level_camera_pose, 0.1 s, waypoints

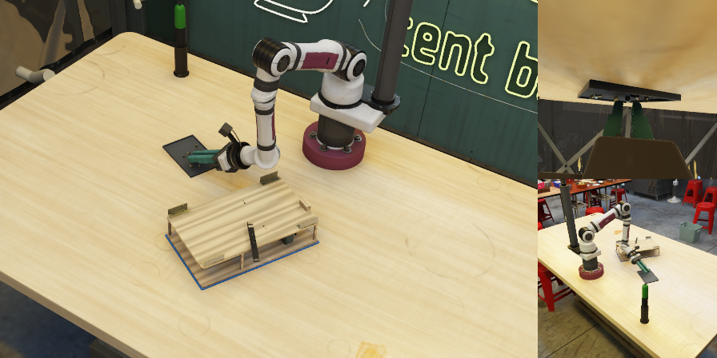R -125 1278 1526, -76 45 47, -53 0 -85, 11. Camera 1301, 4 66 75, 100 -5 0
R469820631424545547447500415011

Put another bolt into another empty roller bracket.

R469821632425545548446499416011
